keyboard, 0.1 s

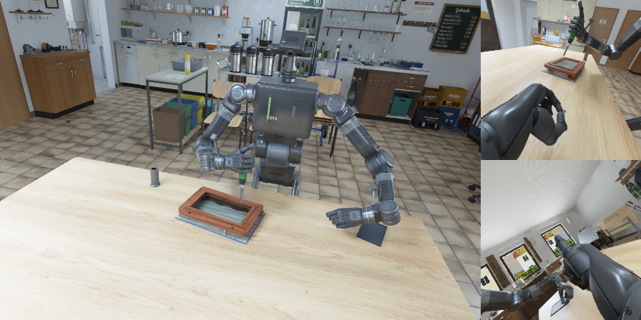R 113 502 1017, 98 0 19, 18 -41 -89, 0, tips 66 95 79, 23 37 65, 5 32 60, -11 30 59, -28 35 68. L 425 718 957, -36 67 65, 92 16 35, 0, tips 18 -41 105, 19 -53 107, 7 -45 63, -10 -43 56, -22 -42 51. Base. Camera 779, 3 45 89, 100 -7 0

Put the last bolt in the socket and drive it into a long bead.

R> d20 r2 w7 k2 q2 l1 L> a20 r2 s2 i3 q2 j2
